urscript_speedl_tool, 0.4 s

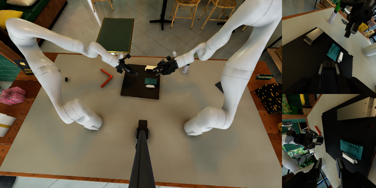R 119 667 518, -86 51 -8, 52 84 -14, 37. L -54 707 541, 79 61 -9, 29 -51 -81, 26. Camera 805, 0 89 45, 100 0 0

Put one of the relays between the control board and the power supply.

speedl(in_tool([-0.034, -0.009, 0.037, 0.33, -0.06, 0.40]), a=5) # right
rq_move(144) # right
speedl(in_tool([0.033, 0.120, 0.105, -0.40, 0.40, 0.73]), a=5) # left
rq_move(251) # left
